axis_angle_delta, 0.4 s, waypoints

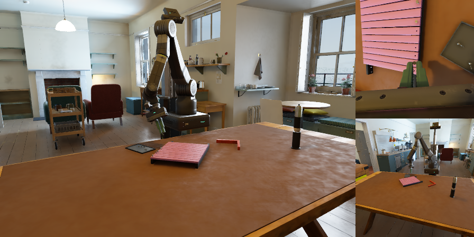R 314 -324 102, 45 9 -89, -59 -72 -37, 6. Base. Camera 1463 -921 415, -84 51 -19, 52 85 -1

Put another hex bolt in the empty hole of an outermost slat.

position: 0.3 2.1 -0.3; rotation: -0.36 0.15 0.92 32.0; gripper: 0.0
base: 0.0 0.0 0.0
